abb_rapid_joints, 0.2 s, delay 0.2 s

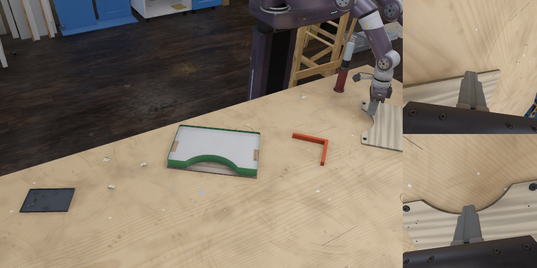R joints -16 77 9 54 0 40 -28, 562 -46 51, 1 0 -100, -70 72 -1, 0. L joints 0 94 9 23 46 36 -169, 700 93 52, 41 -43 -81, 57 -57 59, 0. Torso joints 781. Base. Camera 1328 -1199 899, -70 36 -62, 46 89 -1
T_ROB_R: MoveAbsJ [-16.0,76.6,8.9,54.0,0.0,40.0,-28.2], vmax, fine, tool0;
T_ROB_R: g_MoveTo 0.0;
T_ROB_L: MoveAbsJ [-0.1,93.9,8.8,23.2,45.9,36.2,-169.1], vmax, fine, tool0;
T_ROB_L: g_MoveTo 0.0;
Set_torso [781.1];
Set_base [0.0,0.0,0.0];

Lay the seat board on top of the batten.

T_ROB_R: MoveAbsJ [-16.0,72.9,14.0,51.6,0.1,41.0,-28.2], vmax, fine, tool0;
T_ROB_R: g_MoveTo 0.3;
T_ROB_L: MoveAbsJ [-0.1,90.7,9.0,27.8,47.5,35.1,-171.1], vmax, fine, tool0;
Set_torso [771.4];
Set_base [0.0,0.1,0.0];
